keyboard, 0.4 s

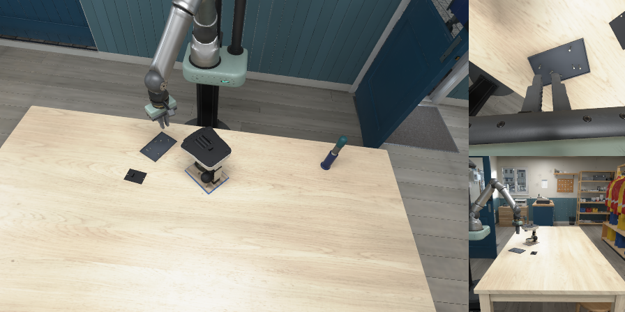R -210 856 736, 1 100 0, -75 1 -67, 12. Base. Camera 1788, 8 82 57, 100 -9 0

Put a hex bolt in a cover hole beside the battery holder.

> a32 f78 w23 e26
